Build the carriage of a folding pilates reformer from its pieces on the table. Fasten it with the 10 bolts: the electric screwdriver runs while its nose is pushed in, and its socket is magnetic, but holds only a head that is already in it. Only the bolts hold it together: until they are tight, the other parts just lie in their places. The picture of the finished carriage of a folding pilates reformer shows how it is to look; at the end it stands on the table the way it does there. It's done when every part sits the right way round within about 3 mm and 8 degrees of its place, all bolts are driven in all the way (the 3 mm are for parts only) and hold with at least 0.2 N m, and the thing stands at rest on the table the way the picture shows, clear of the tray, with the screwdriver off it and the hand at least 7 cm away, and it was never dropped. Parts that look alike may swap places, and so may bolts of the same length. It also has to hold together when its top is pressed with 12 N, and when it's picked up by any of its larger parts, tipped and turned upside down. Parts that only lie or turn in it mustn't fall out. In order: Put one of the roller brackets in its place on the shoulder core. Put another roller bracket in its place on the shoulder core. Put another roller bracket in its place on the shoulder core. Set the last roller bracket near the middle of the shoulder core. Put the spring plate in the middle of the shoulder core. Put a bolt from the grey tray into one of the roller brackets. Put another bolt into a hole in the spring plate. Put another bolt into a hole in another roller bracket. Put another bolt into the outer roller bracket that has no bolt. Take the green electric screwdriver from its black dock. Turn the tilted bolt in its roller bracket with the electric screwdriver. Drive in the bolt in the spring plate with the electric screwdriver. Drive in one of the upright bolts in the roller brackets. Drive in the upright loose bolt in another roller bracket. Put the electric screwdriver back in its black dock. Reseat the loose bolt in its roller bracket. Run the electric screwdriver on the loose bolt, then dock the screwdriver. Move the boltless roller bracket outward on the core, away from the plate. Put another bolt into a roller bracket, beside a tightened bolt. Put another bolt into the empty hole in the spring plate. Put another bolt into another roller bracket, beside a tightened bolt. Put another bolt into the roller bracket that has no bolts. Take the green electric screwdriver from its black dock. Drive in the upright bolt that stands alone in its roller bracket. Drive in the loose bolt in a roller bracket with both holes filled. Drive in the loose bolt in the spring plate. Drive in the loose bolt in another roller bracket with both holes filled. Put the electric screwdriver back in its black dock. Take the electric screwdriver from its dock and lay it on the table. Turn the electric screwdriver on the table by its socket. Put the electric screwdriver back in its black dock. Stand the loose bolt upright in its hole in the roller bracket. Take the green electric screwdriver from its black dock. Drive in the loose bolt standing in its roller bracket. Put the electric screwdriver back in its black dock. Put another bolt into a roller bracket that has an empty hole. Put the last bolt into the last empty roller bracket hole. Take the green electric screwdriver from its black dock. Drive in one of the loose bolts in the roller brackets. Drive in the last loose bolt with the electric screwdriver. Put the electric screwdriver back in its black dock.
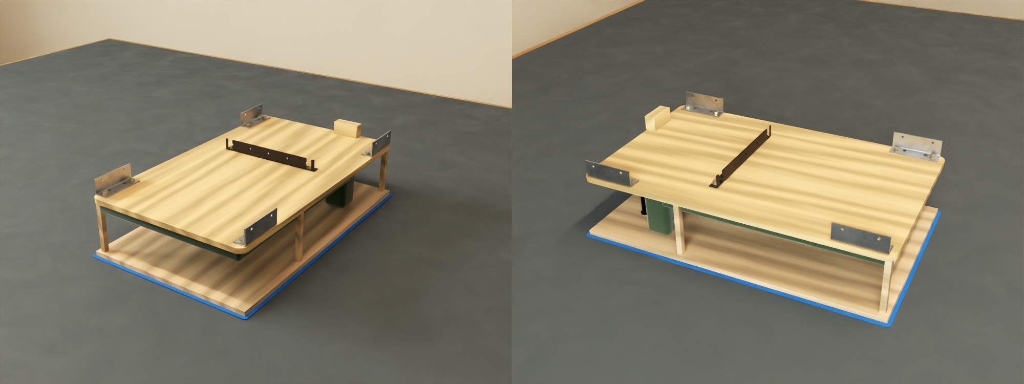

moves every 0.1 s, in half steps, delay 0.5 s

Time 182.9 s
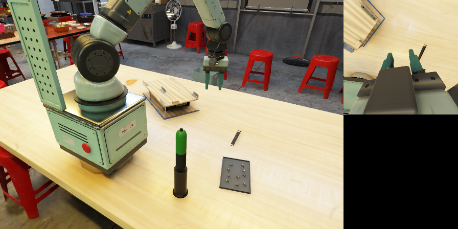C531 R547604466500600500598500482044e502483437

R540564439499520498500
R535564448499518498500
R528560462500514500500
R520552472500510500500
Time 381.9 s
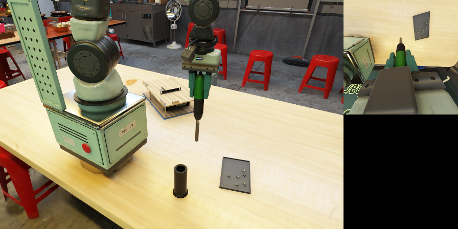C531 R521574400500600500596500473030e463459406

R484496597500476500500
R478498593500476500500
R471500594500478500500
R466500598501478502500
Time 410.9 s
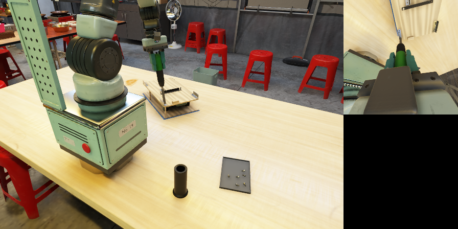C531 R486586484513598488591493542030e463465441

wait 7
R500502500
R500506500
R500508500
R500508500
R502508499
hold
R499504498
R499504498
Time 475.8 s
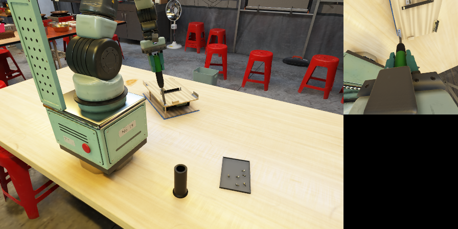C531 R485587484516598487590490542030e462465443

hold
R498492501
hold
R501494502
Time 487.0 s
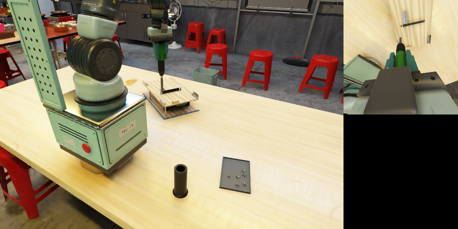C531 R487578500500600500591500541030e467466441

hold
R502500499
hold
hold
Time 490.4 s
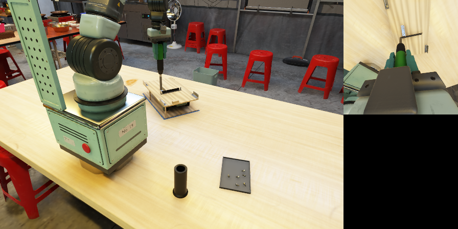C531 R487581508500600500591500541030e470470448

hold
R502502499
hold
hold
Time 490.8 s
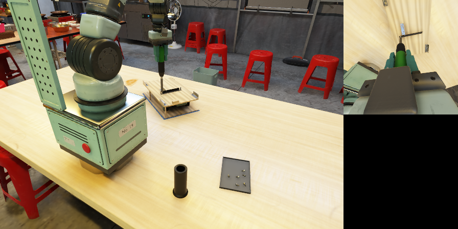C531 R488584507500600500591500541030e471471449

hold
R502500499
R502498499
R502494499
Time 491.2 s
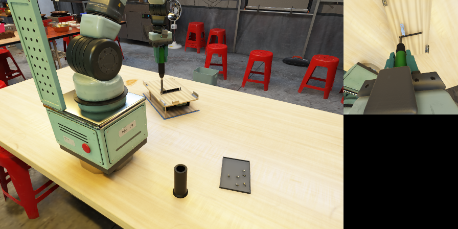C531 R488585507500600500591500542030e471471449

R498492501
R498492504
R498494504
R498496504
hold
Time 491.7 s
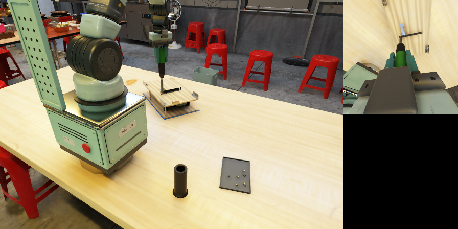C531 R488585507500600500591500542030e471471449

hold
hold
hold
hold
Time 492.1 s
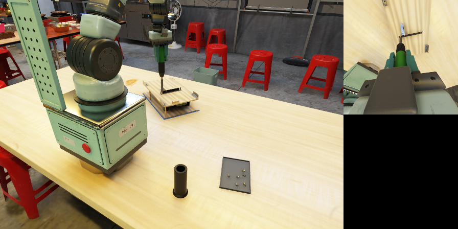C531 R488584507500600500591500542030e471471448

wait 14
R498500501
R497502503
R497506503
R498510501
R500512500
R500514500
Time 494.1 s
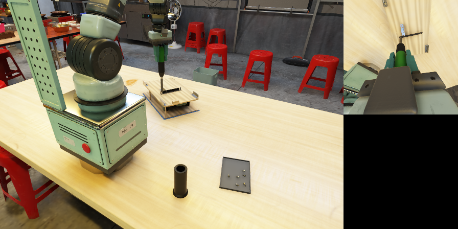C531 R488584507500600500591500542030e471471449

hold
R499510498
R499508498
hold
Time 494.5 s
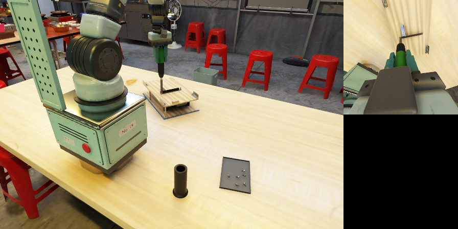C531 R487585508500600500591500542030e471471450

hold
hold
hold
hold
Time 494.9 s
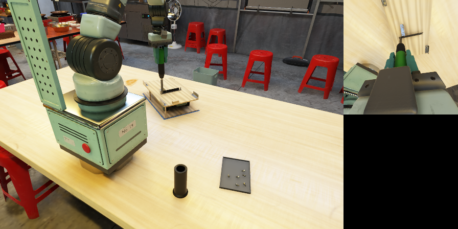C531 R487586508500600499591501542030e471472450

hold
R500508500
hold
hold
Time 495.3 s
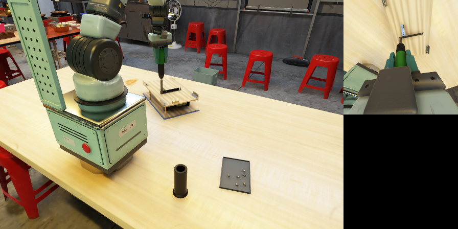C531 R487586508500600499591500542030e472472450

hold
hold
R500508500
hold
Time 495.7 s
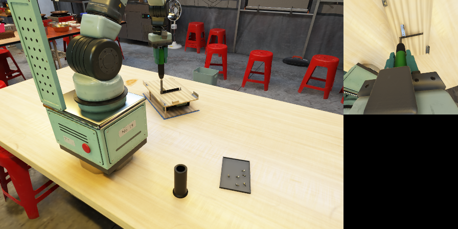C531 R487586508500600499591500542030e472472450

hold
hold
hold
hold
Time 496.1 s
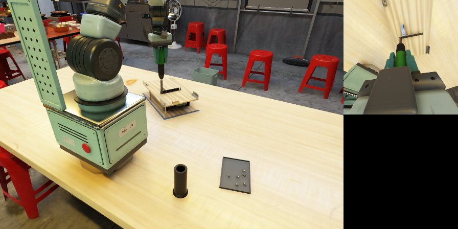C531 R487586508500600499591500542030e472472450

R500508500
hold
hold
hold
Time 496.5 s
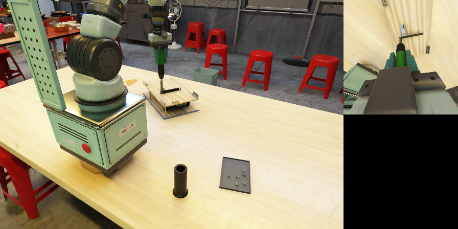C531 R487587508500600499591500542030e472472451

hold
hold
R500508500
hold
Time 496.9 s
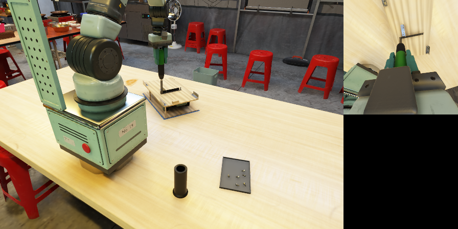C531 R487587508500600499591500542030e472472451

hold
hold
hold
hold
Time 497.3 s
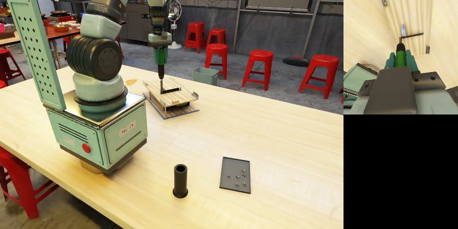C531 R487587508500600499591500542030e472472451

hold
hold
R500508500
hold
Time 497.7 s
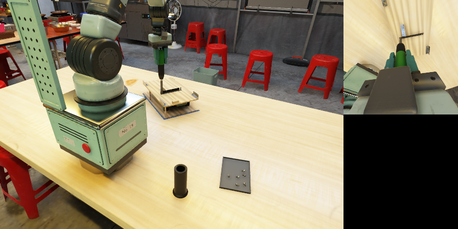C531 R487587508500600499591500542030e472472451

hold
hold
hold
hold
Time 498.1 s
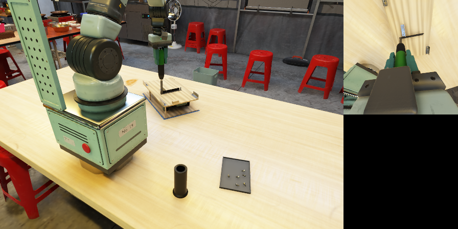C531 R487587508500600500591500542030e472472451

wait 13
R500504500
R498502501
R498496501
R498490501
R500482500
R500472500
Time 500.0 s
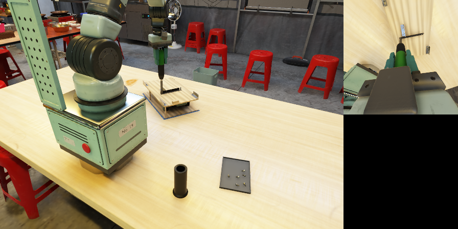C531 R487587508500600500591500542030e472472451

R497464503
R491462511
R477470531
R462482554
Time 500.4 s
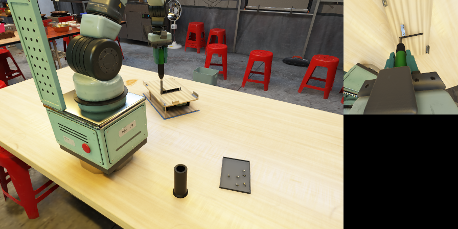C531 R487585508500600500591500542030e471471450

R453492571
R445498580
R441500581
R442500580
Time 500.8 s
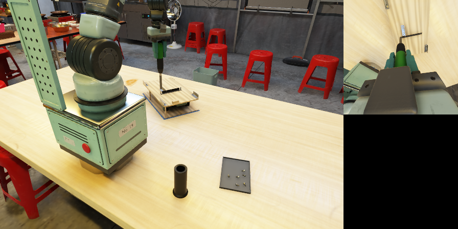C531 R485578511500600500591500542030e469470448

R456504562
R467510545
R480512526
R492510509
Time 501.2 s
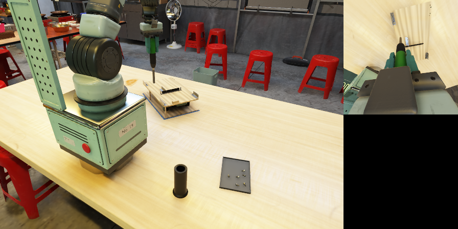C531 R474578526500600500591500542030e466475458

R498506501
hold
hold
hold
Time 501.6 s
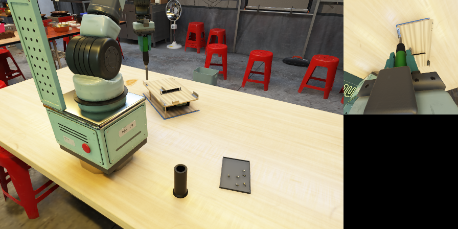C531 R466580536500600500591500542030e464480466

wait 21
R502500499
R503502495
R503506492
R503512492
R503516495
R502514496
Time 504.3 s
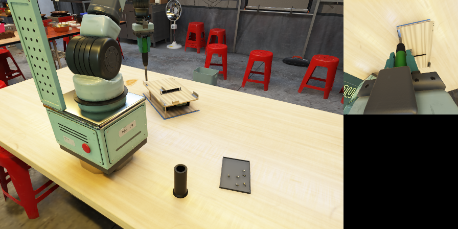C531 R466581537500600500591500542030e464480466

R502510499
R500508500
R500504503
hold
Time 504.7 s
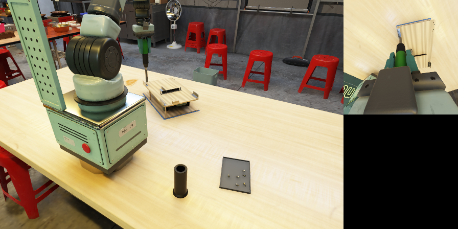C531 R467583535500600500591500542030e464481466

hold
R500502500
hold
R498498501
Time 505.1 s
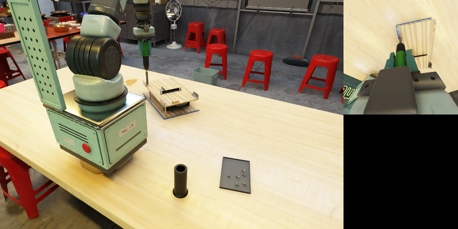C531 R467585535500600500591500542030e464481467

R498496501
R497492500
R496492498
R496494498
R496496498
hold
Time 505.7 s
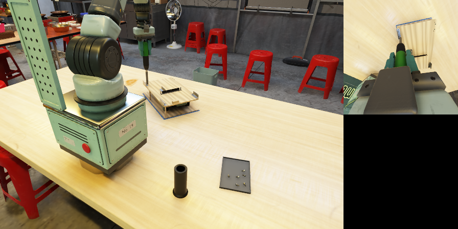C531 R467585535500600500591500542030e464481467

hold
hold
hold
hold
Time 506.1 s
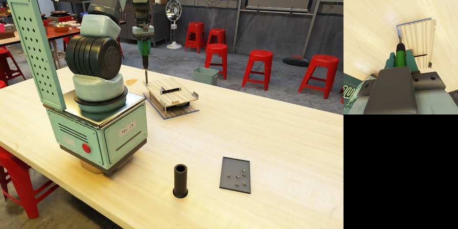C531 R466584535500600500591500542030e464481466

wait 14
R500500500
R502504499
R502508499
R502510499
R500512500
R502516499
R502514499
hold
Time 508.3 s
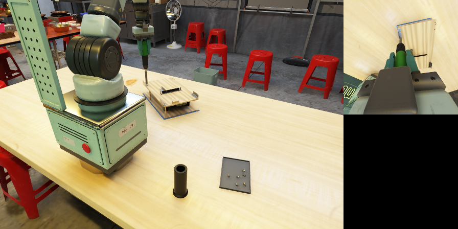C531 R466584535500600500591500542030e464481467

R500508497
hold
hold
hold
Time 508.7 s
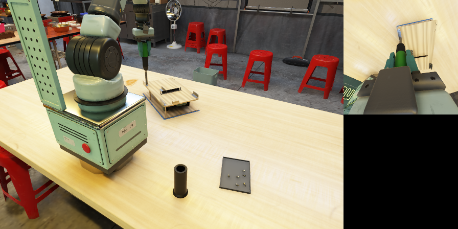C531 R466586535499600501591500542030e464482467

hold
hold
hold
hold
hold
hold
hold
R500510497
hold
R500508497
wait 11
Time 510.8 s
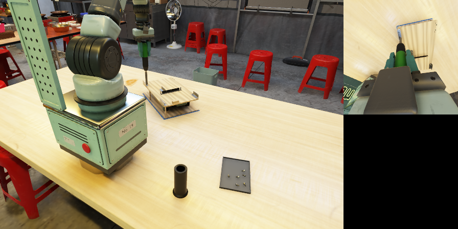C531 R466586535499600501591500542030e464481467

hold
hold
hold
R500510497
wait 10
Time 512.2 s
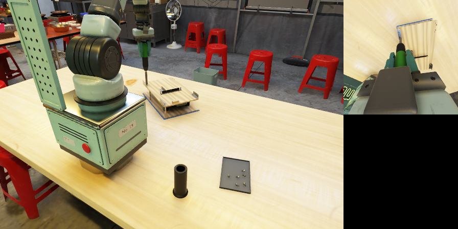C531 R466586535500600501591500542030e464481467

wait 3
R500508497
R500504497
R500502497
R500502497
R500502497
R500502497
R502502499
R502500499
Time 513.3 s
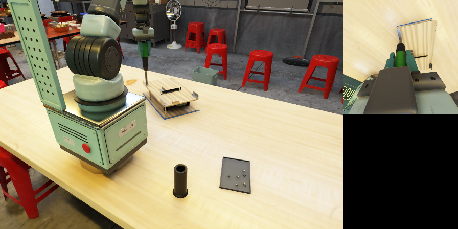C531 R466586535500600501591500542030e464481467

hold
hold
R500500497
hold
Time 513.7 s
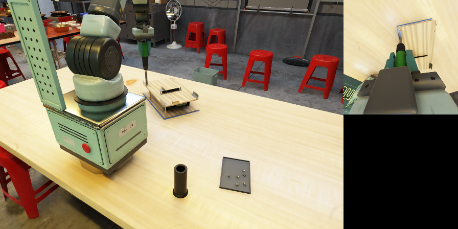C531 R466585535500600501591500542030e464481467

hold
hold
R502498499
hold
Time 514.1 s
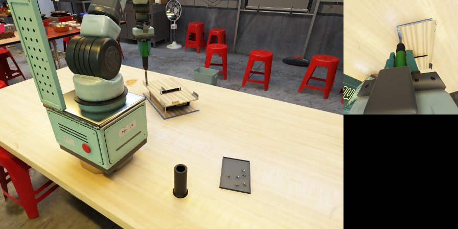C531 R466585535499600501591500542030e464481466

hold
hold
hold
hold
